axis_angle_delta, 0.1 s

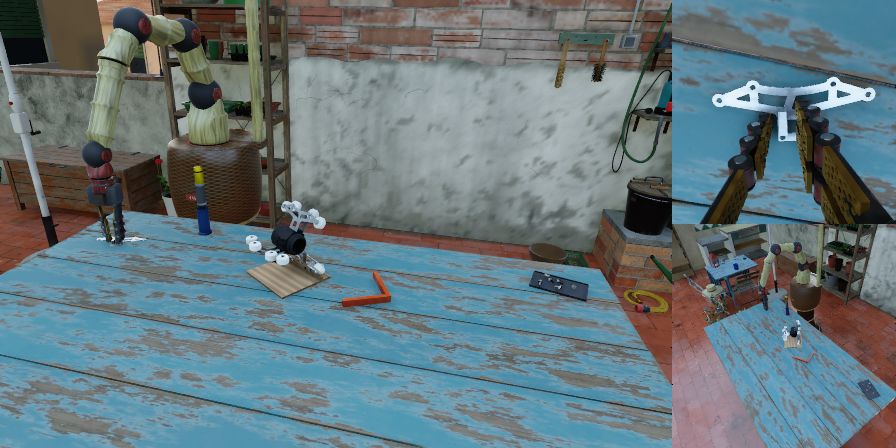R 542 -92 25, -1 -1 -100, -25 97 -1, 24. Base. Camera 1635 923 664, -89 -21 -41, -24 97 2

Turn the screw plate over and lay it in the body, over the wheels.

position: 0.0 0.0 -0.1; rotation: -0.02 0.13 0.99 0.5; gripper: 0.0
